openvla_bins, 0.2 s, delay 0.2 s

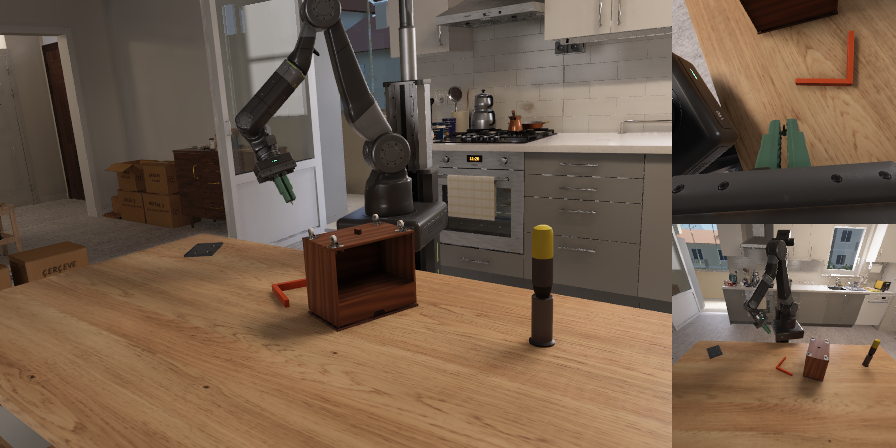R -130 -76 1588, 45 87 -20, -84 34 -42, 6. Base. Camera 503, -7 -97 -23

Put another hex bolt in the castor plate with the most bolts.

147 126 111 135 102 131 6 128 128 128
